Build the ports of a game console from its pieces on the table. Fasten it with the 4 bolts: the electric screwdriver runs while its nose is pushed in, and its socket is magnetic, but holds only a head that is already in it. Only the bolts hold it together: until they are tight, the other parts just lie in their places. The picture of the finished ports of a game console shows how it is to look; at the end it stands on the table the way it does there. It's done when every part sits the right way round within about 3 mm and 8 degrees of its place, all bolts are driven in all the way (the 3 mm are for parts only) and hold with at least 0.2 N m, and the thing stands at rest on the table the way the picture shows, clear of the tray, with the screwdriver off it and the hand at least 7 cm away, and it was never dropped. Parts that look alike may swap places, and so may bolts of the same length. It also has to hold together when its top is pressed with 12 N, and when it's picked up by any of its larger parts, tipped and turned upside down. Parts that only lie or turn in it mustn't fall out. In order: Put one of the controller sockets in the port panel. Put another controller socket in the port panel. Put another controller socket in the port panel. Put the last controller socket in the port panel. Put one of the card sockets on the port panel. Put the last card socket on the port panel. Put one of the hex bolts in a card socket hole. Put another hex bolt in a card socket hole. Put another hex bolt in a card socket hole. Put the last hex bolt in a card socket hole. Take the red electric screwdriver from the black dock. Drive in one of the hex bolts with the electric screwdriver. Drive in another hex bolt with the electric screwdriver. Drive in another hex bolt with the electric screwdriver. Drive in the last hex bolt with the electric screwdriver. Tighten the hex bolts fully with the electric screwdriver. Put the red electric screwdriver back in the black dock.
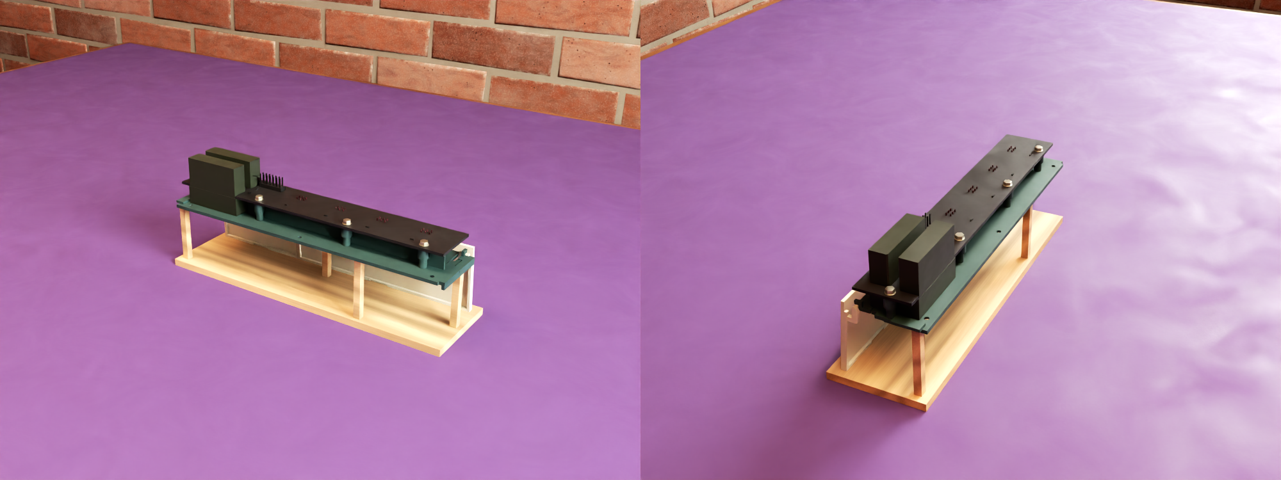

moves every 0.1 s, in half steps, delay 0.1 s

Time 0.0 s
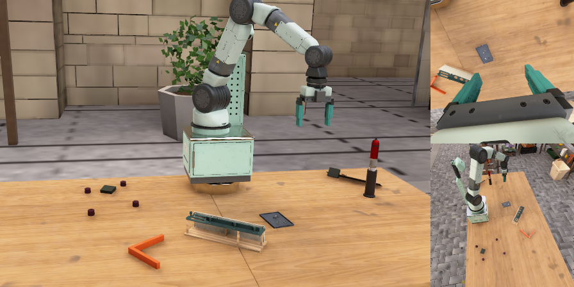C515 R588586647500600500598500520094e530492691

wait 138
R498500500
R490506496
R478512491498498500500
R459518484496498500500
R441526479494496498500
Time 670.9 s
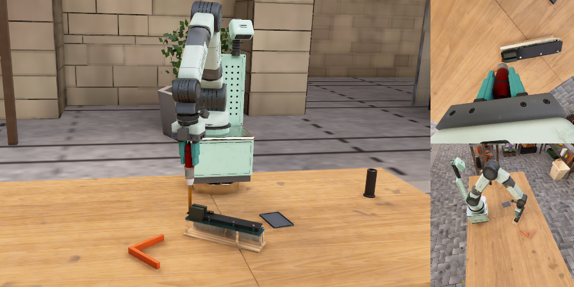C515 R485611608506600504591497459030e494499665

hold
hold
R500518502
hold
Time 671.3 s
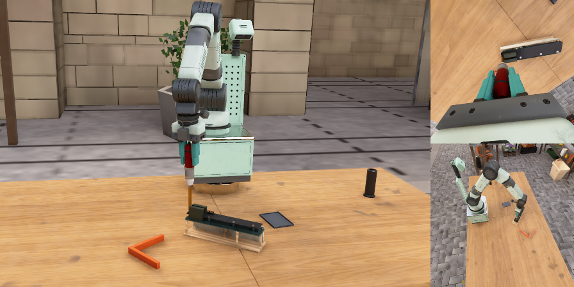C515 R485612608506600504591497460030e494499664

hold
hold
hold
hold
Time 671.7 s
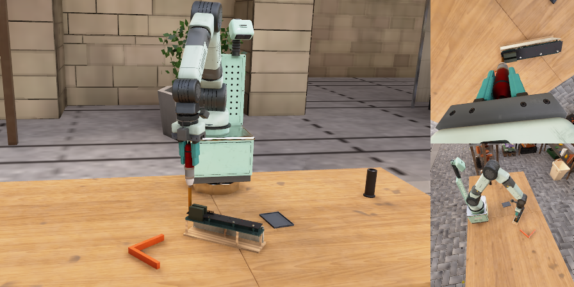C515 R485612608506600504591497459030e494499665

R500520500
hold
hold
R502518502
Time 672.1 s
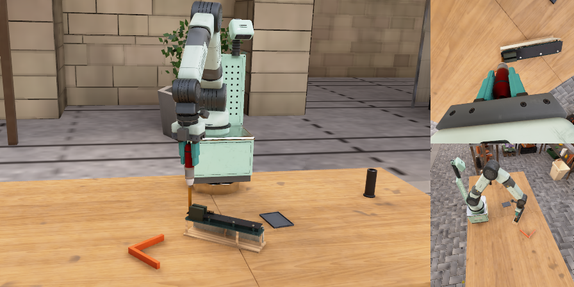C515 R485612608506600505591497459030e494499664

hold
hold
R500518500
hold
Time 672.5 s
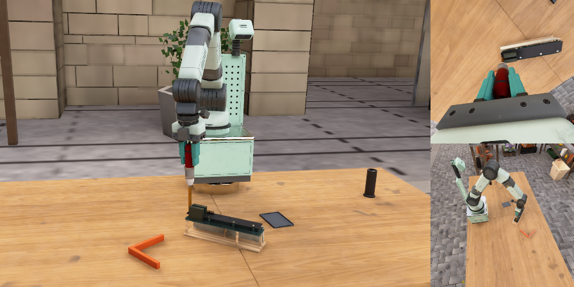C515 R485612608505600504591497459030e494499665

hold
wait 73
R500516502
R500514502
R498510500
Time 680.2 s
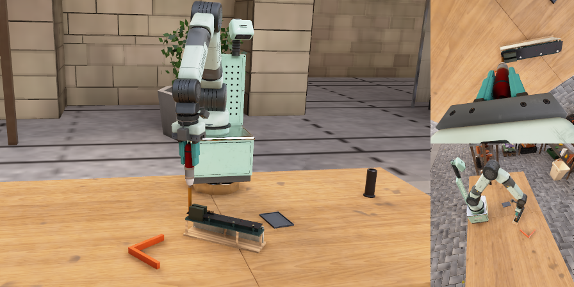C515 R485612608506600504591497459030e494499665

R496506498500502498500
R488504493504502492500
R482502489507500488500
R475504485511500484500
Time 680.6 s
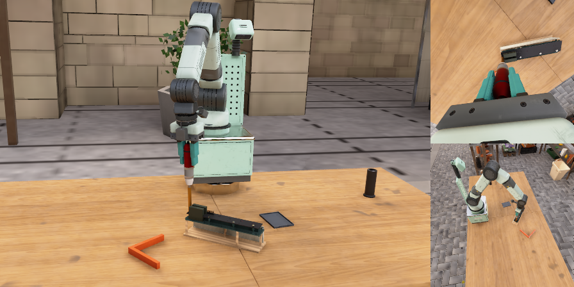C515 R484611607508599506591495459030e493499664

R469506481515500481500
R465510478517500477500
R465512478517500477500
R467514478517500477500
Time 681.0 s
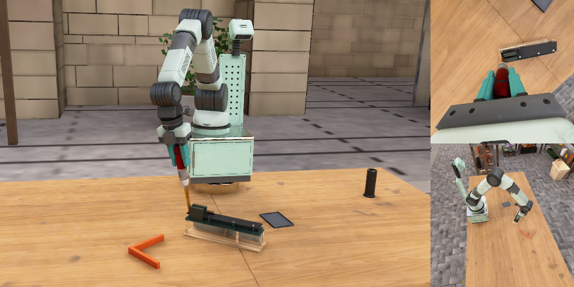C515 R478611603522596515590486458030e484506656

R469514479517500479500
R475510481515500483500
R481504483511500486500
R485488485506500490500
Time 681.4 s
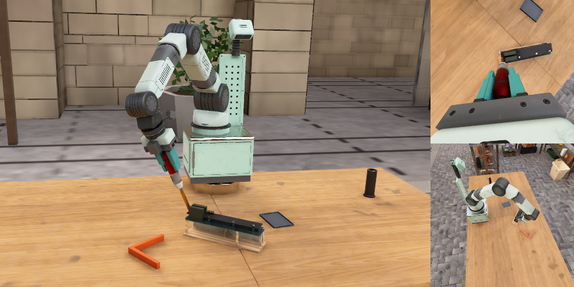C515 R471613598538588527586476456030e473520646

R490470490504500494500
R504460490500500500500
R519458489498500504500
R545468486494500508500
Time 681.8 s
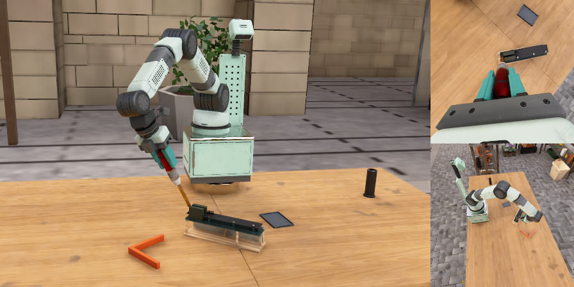C515 R470609596540587529586475455030e473520646

R569480485491500512500
R591488482489500516500
R597492480489500518500
R599494483489500520500
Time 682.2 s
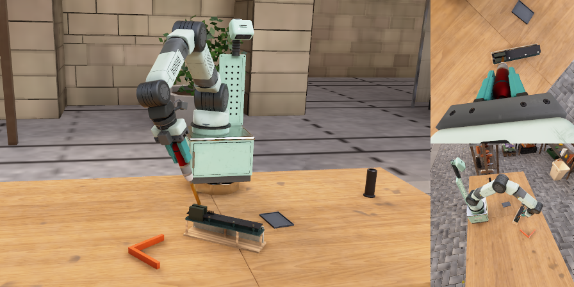C515 R483604593533591524588480456030e482514649

R603494483489500520500
R601496483487500517500
R599496481487500517500
R605494483489500518500
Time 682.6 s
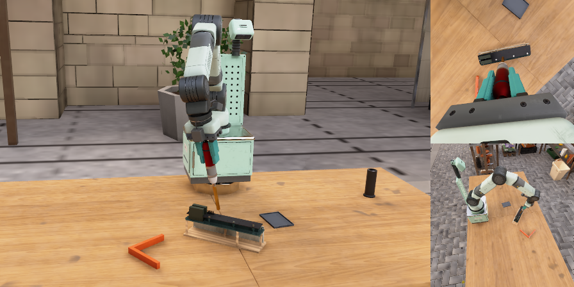C515 R503604589520597516590488458030e497509651

R605492487489500518500
R597494488489500516500
R581494488489500516500
R557496489493500512500
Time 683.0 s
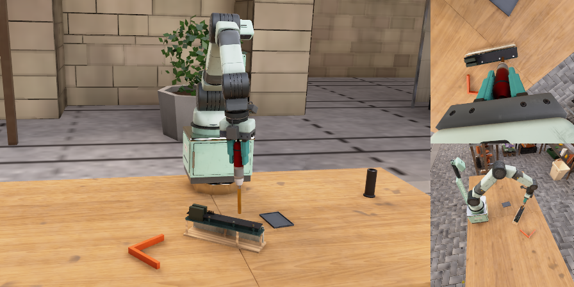C515 R525603586508599508591496458030e511508653

R538496494496498506500
R518498497498500502500
hold
hold
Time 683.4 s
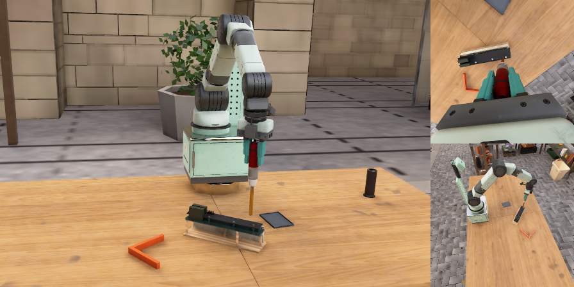C515 R534602584502600505591500458030e517509654

hold
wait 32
R504502496
R506508492
R509518488
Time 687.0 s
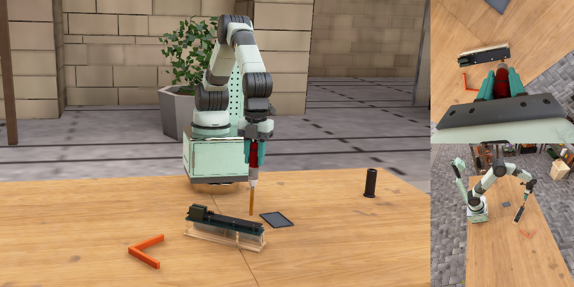C515 R534602584502600505591500458030e517509653

R509524488
R508524492
R506518496
R502514498
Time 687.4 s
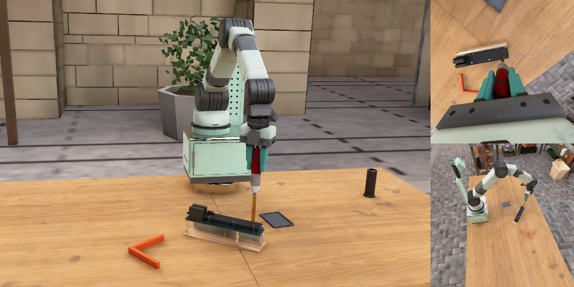C515 R535607582502600505591500458030e518512651

R500508500
R500506500
hold
R500506502
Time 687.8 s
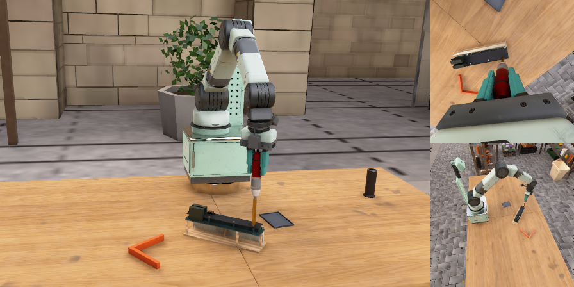C515 R536609582502600505591500458030e519513650

R500506502
R500508502
R502508502
hold
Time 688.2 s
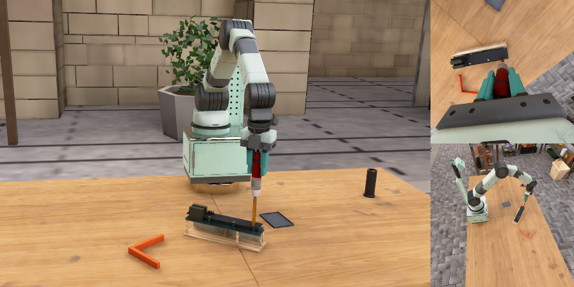C515 R536609582502600504591500458030e519513650

hold
R500506500
hold
hold
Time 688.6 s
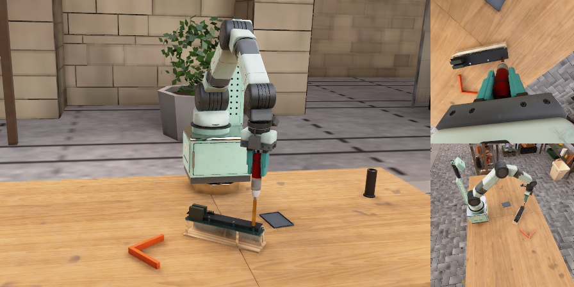C515 R536610582502600504591500458030e519513650

R502506502500500500500
hold
hold
R500504500
